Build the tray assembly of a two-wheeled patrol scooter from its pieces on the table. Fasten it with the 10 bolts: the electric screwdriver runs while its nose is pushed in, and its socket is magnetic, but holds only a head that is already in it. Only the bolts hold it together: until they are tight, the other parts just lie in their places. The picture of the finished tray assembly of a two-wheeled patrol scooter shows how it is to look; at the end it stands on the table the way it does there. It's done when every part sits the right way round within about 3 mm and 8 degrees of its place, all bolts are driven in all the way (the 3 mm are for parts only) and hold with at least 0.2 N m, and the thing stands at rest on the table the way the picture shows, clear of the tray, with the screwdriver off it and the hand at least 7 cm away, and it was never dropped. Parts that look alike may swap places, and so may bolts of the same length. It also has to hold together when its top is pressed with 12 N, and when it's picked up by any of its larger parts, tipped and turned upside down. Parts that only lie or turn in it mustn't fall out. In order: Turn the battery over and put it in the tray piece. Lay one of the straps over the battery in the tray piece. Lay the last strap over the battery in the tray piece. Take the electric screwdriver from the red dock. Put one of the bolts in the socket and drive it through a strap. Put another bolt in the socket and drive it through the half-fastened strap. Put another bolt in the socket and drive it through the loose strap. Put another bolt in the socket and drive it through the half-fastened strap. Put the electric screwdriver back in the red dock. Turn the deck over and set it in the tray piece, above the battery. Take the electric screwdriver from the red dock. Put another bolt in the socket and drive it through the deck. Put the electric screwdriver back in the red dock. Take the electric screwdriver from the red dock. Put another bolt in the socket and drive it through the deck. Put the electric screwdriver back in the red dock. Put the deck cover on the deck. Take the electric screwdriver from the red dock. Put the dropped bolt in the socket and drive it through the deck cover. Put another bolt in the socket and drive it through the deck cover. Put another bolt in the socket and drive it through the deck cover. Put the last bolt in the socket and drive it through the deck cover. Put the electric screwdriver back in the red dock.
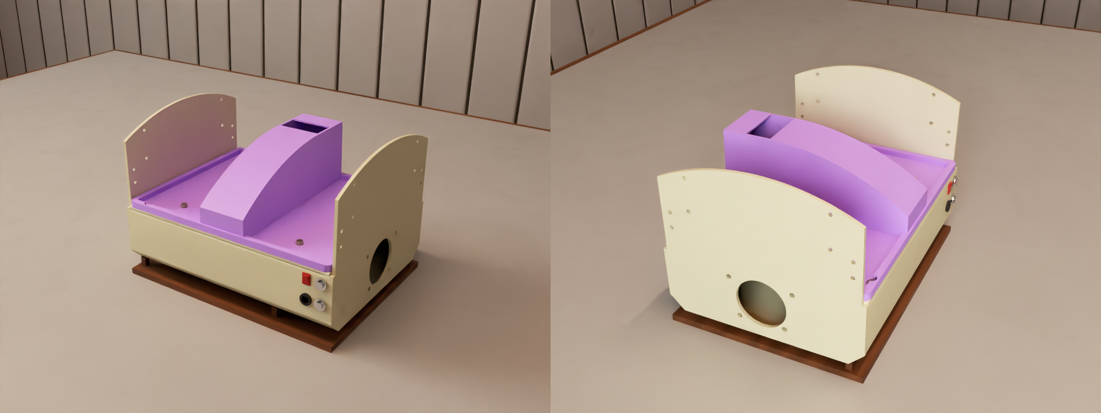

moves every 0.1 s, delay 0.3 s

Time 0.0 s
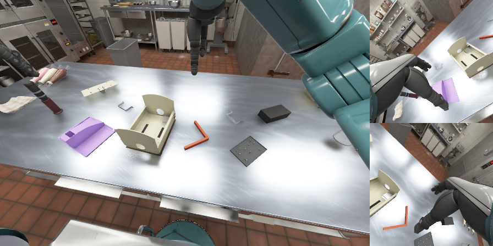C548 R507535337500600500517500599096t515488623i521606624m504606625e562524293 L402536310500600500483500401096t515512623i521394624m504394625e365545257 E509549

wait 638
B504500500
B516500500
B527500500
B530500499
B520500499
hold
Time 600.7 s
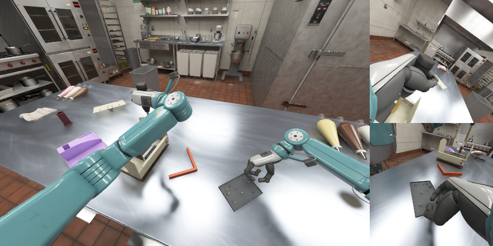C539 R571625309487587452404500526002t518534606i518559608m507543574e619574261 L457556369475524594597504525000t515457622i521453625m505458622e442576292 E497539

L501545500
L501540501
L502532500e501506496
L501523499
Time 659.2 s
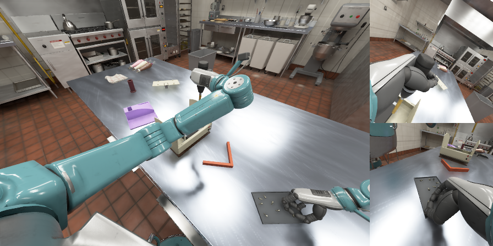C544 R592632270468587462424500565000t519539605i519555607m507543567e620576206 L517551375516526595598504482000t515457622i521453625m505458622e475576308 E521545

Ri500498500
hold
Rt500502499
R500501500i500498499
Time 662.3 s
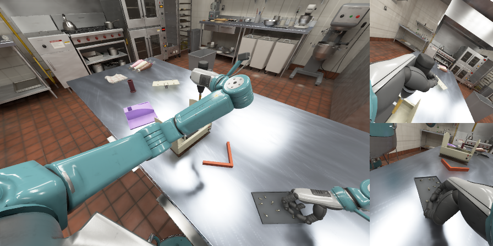C544 R592632270468586461424501565000t518537605i519557607m507544570e620576206 L517551375516526595598504482000t515457622i521453625m505458622e475576308 E521545

Rt499498501i500501501
hold
hold
hold
hold
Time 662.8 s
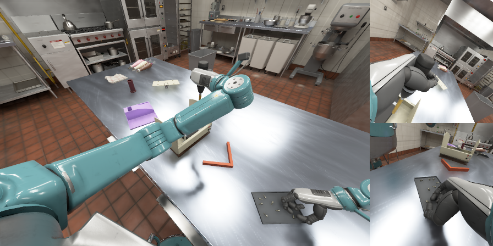C544 R592632270468586461424501565003t518534606i518560608m506544574e620576206 L517551375516526595598504482000t515457622i521453625m505458622e475576308 E521545

Rt500501500i500499500
Rt500502499i500498499m500500499
R501502500t500504498i500496498m500500497
hold
Rm500500497
Ri500499500m500500497
Rm500500497
R500500500t499502500i500499500m500500497 Li496534477
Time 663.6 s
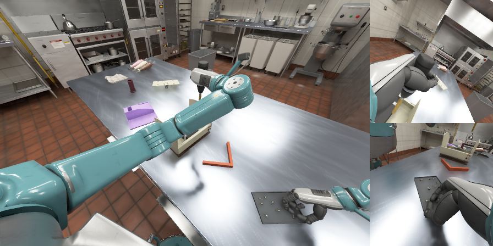C544 R592632270468586461424501565000t518536605i519557606m506544572e620576207 L517551375516526595598504482000t515457622i521453625m505458622e475576308 E521545

Ri500499500m500500497
Rt500502500i500499500m500500497
Rt500502500i500499500m500500497 Li496535476
Ri500499500m500501498
Rt499499501i499502501m500500502
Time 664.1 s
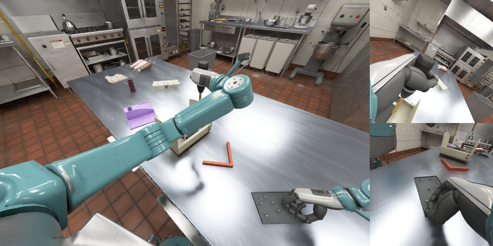C544 R592632270468586461424501565000t518538605i519555606m506544568e620576206 L517551375516526595598504482000t515457622i521452625m505458622e475576308 E521545

Rt499498502i500502502m500499509
Rt499502501i500498501m500499509
R499502499t499504501i500496501
R499503499i500496500
Rt499502499i500498499
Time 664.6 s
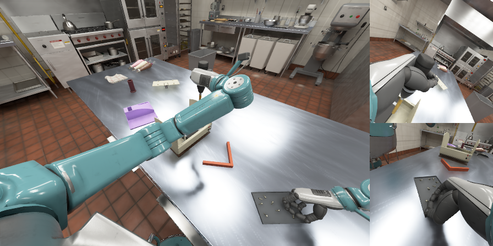C544 R592632270468586461424501565000t518539606i519556607m506543568e620576206 L517551375516526595598504482000t515457622i521452625m505458622e475576308 E521545

Rt500504498i501497498m500500497
hold
Rm500500497
Rm500500497
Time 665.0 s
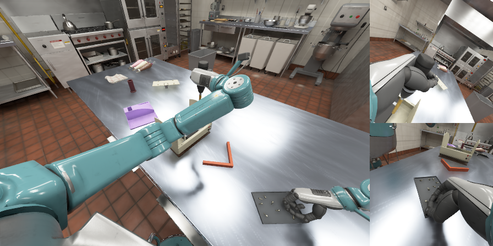C544 R592632270468587462424501565000t518541606i519553608m506543574e620576206 L517551375516526595598504482000t515457622i521452625m505458622e475576308 E521545

Rm500500497
Rm500500497
Rm500500497
Rm500500497
R499502499m500501498
R499502500501500501500
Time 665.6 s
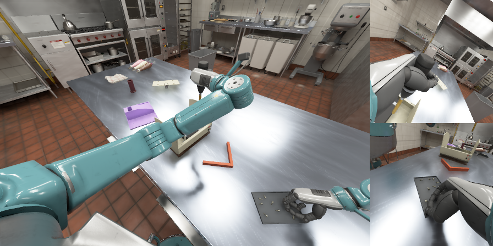C544 R592632270468587462424501565000t519542606i520553607m507543567e620576206 L517551375516526595598504482000t515457622i521452625m505458622e475576308 E521545

R499501499m500501499
R500500499
R500499499
R500498500
R500496500
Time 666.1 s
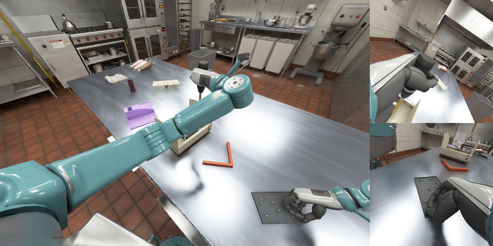C544 R592632270467587462424500565000t519542606i520553607m507544565e620576206 L517551375516526595598504482000t515457622i521452625m505458622e475576308 E521545

R500493500
R501491501
R500491501
hold
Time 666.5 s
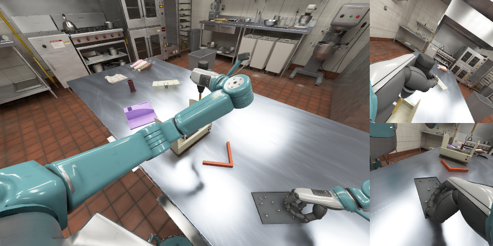C544 R592631270467587462424500565000t518542606i520553608m507545564e620576206 L517551375516526595598504482000t515457622i521452625m505458622e475576308 E521545

hold
hold
R500500500
hold
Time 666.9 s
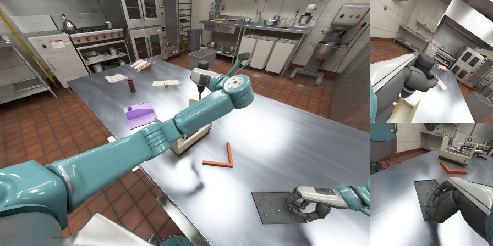C544 R592628270467587462424500565000t518542606i520553608m507545564e621575206 L517551375516526595598504482000t515457622i521452625m505458622e475576308 E521545

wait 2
Rt500500499i500500499m500499503
Rt499495500i499504500m500499507
Rt500493500i499506500m500499509
hold
Rt500496500m500500502
Rm500500501
Ri500501500
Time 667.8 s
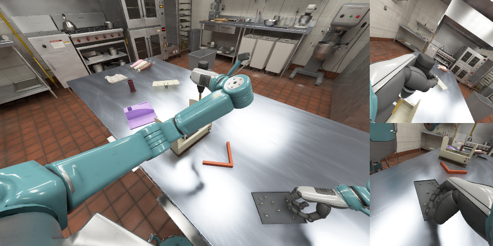C544 R592628270467587462424499565000t518539606i519555607m507543569e621575206 L517551375516526595598504482000t515457622i521452625m505458622e475576308 E521545

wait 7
R501499501
R504491505
R508483510
R511483512500500499500
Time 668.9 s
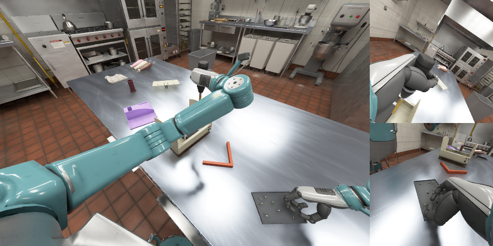C544 R592628270467587462424499565002t518534606i519560608m507543574e621575206 L517551375516526595598504482000t515457622i521452625m505458622e475576308 E521545

R512487512 Lt513469483
R508493508
hold
hold
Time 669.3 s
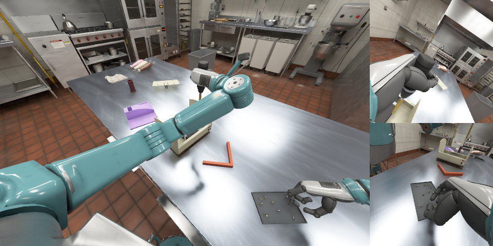C544 R595623273468587462424500565002t518534606i519560608m507543574e621574209 L517551375516526595598504482000t515457622i521452625m505458622e475576308 E521545

R500500500
hold
hold
hold
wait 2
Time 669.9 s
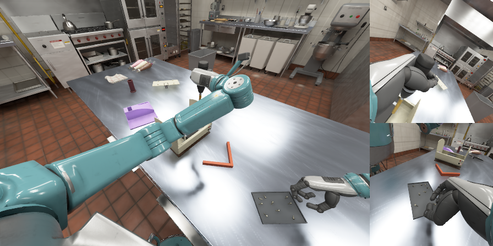C544 R597621276468587462424500565002t518534606i519560608m507543574e621574211 L517551375516526595598504482000t515457622i521452625m505458622e475576308 E521545

hold
hold
hold
hold
hold
hold
hold
hold
Li496535476
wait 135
Li496535476
hold
hold
hold
hold
hold
hold
hold
hold
hold
hold
hold
hold
hold
hold
hold
hold
hold
Lt512469483
hold
hold
hold
hold
hold
hold
hold
hold
hold
hold
hold
hold
hold
hold
hold
hold
hold
hold
hold
R500500500500499500500
R497502497500497500500
R495504494500494500500
R493505492500492500500
R493505493500492500500
R493506492500492500500
R493507492499491500500
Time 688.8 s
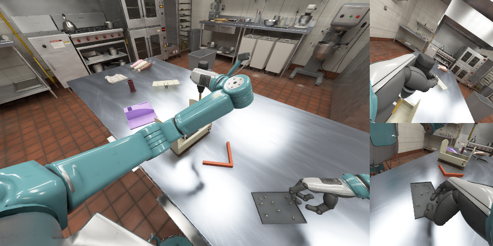C544 R596622274470587460420500560002t518534606i519560608m507543574e621574211 L517551375516526595598504482000t515457622i521452625m505458622e475576308 E521545

R492507492499491500500
R492507493500492500500
R493508493500493500500
R494509494500495500500
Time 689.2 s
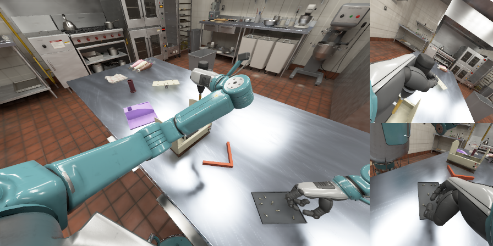C544 R593625271476587456413500549002t518534606i519560608m507543574e620576213 L517551375516526595598504482000t515457622i521452625m505458622e475576308 E521545

R497511497500497500500
R499512499
R500509500
hold
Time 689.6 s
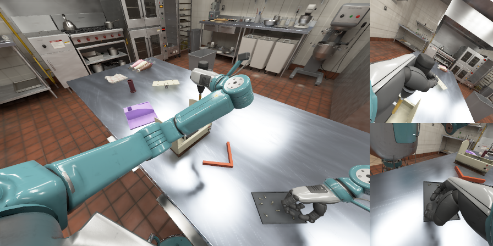C544 R590629268480587454409500541002t518534606i519560608m507543574e619577213 L517551375516526595598504482000t515457622i521452625m505458622e475576308 E521545

hold
hold
hold
hold
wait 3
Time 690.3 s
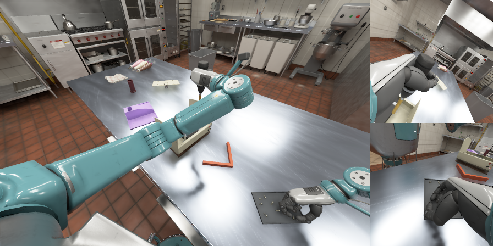C544 R590632268480587454409500541002t518534606i519560608m507543574e618579214 L517551375516526595598504482000t515457622i521452625m505458622e475576308 E521545

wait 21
R501501500
R501502500
R501503500
R501503500
R500500500
Rt499500501i499500501
hold
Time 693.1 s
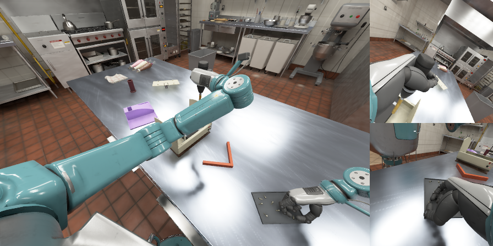C544 R590632268480587454409500541002t518534606i519560607m507543574e618579214 L517551375516526595598504482000t515457622i521452625m505458622e475576308 E521545

hold
hold
hold
hold
hold
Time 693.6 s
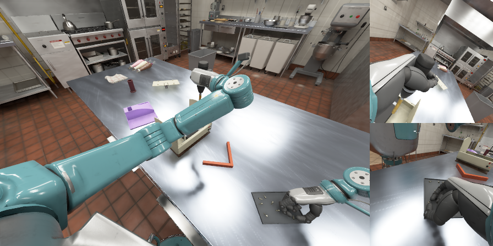C544 R590632268480587454409500541002t518534607i518560608m507543574e618579214 L517551375516526595598504482000t515457622i521452625m505458622e475576308 E521545

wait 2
R501500500
R502501500
hold
Ri500500499
Rt499500499
hold
Rt499500500
hold
Ri500500501e497505499
hold
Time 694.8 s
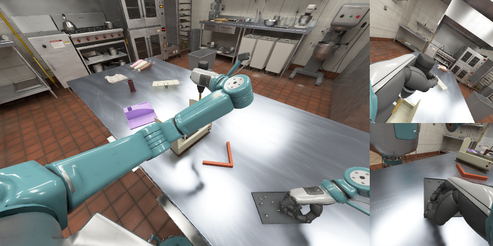C544 R591632268480587454409501541002t518535606i518560607m507543574e618579214 L517551375516526595598504482000t515457622i521452625m505458622e475576308 E521545

Rt499499500
hold
hold
R500501500
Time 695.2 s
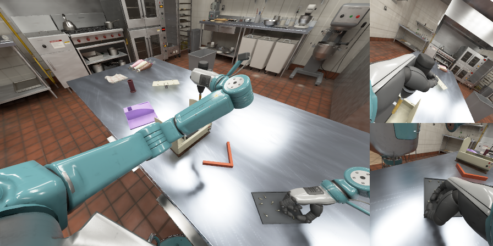C544 R591632268480587454409500541002t517534606i518559608m507543574e617580214 L517551375516526595598504482000t515457622i521452625m505458622e475576308 E521545

Rt500499501
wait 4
Ri499501500e498504499
hold
Rt499500500i500499500
Rt500501499i500498499
R500503499t500504498i500496498m500500497
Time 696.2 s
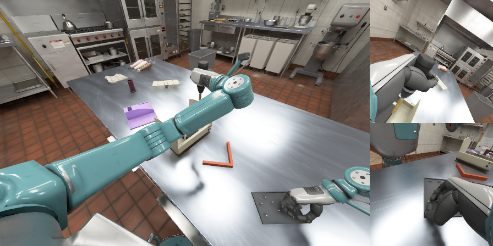C544 R591632268480587454409500541002t518534606i518559608m507543574e617580214 L517551375516526595598504482000t515457622i521452625m505458622e475576308 E521545

hold
Rm500500497
R500502500t500502500i500499500m500500497
Rm500500497
R500500500500500500500t499502500m500500497
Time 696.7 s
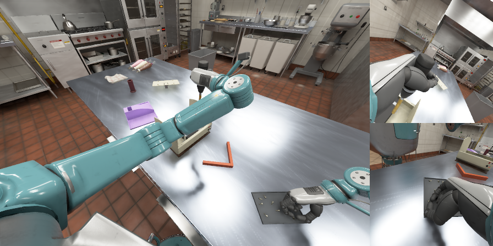C544 R591632268480587454409501541000t518536605i519556606m507543572e617581214 L517551375516526595598504482000t515457622i521452625m505458622e475576308 E521545

Ri500499500m500500497
Rm500500497
Rt499502499i500499500m500501498
Ri500499500m500501498
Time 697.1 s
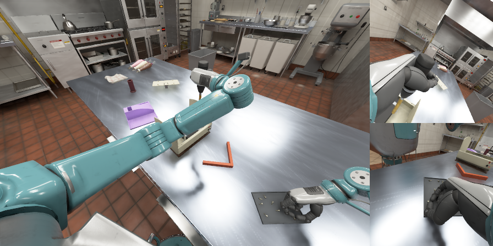C544 R591632268480587454409501541000t519537605i519556606m507543568e617581214 L517551375516526595598504482000t515457622i521452625m505458622e475576308 E521545

Rt500502500
Ri500499500
hold
R499501500500500501500i500499500
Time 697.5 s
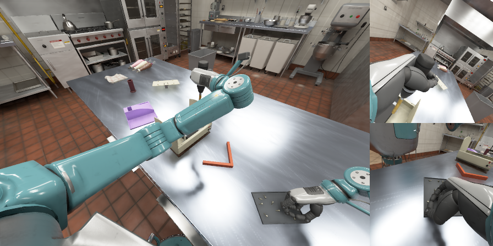C544 R591632268481587454409501541000t518539604i519554606m507544565e617581214 L517551375516526595598504482000t515457622i521452625m505458622e475576308 E521545

R499502500t499502500i500498500
R500502500500500501500
Rt499502499
Rt499502499
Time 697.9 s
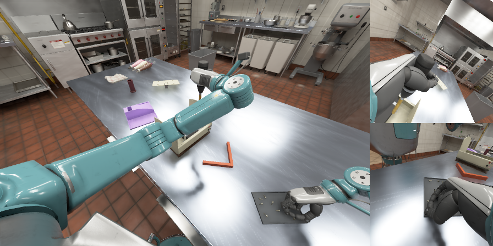C544 R591632268480587454409501541000t519539605i519554606m507544564e617581214 L517551375516526595598504482000t515457622i521452625m505458622e475576308 E521545

hold
hold
hold
hold
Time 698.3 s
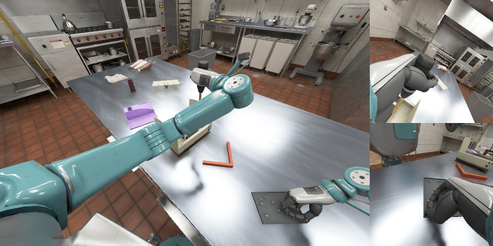C544 R591632268480587454409500541000t519540605i519553607m507544564e617581214 L517551375516526595598504482000t515457622i521453625m505458622e475576308 E521545

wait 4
R500501500
hold
R500500499i500498499
R500499499
R500498499
R500496500 Lt513469483
R500494500
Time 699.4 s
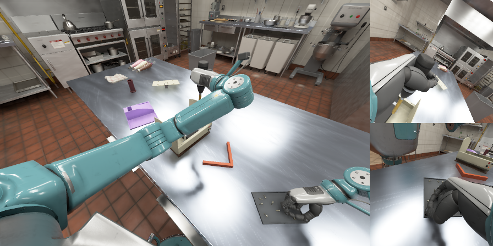C544 R591632268480587454409500541000t518540605i519554607m507544564e617581214 L517551375516526595598504482000t515457622i521453625m505458622e475576308 E521545

R500492500
R501492500
R501494500
R500497500
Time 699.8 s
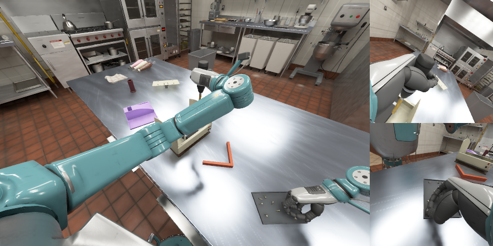C544 R591630268480587454409500541000t518540605i519554607m507544564e617580214 L517551375516526595598504482000t515457622i521453625m505458622e475576308 E521545

hold
hold
hold
hold
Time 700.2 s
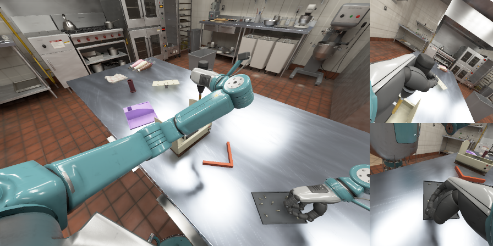C544 R591628268480587454409500541000t518540605i519554607m507544564e617580213 L517551375516526595598504482000t515457622i521453625m505458622e475576308 E521545

hold
Rt500502500
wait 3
Ri501497499
hold
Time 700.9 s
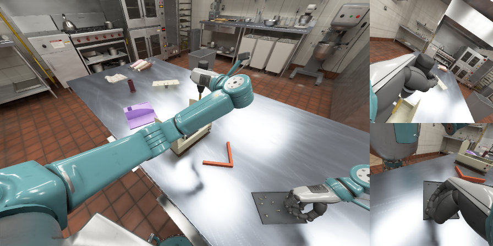C544 R591628268480587454409500541000t518540606i519554607m507544564e617580214 L517551375516526595598504482000t515457622i521453625m505458622e475576308 E521545

hold
Rt501503498
Ri500497498
hold
